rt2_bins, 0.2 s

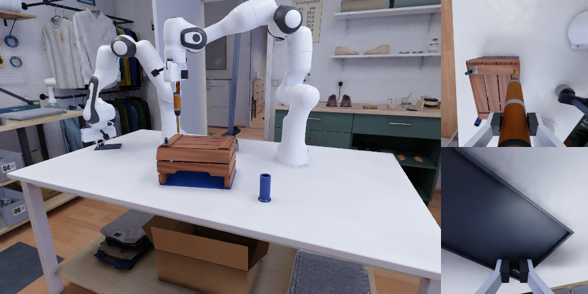R 222 -776 16, 0 0 -100, 94 -33 0, 12. L 358 -120 377, 1 -3 -100, -97 -23 -1, 31. Camera 1372 523 468, -88 -38 -29, -39 92 -1

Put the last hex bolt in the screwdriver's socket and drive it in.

0 129 128 128 128 128 128 217 128 128 128 128 128 128 255
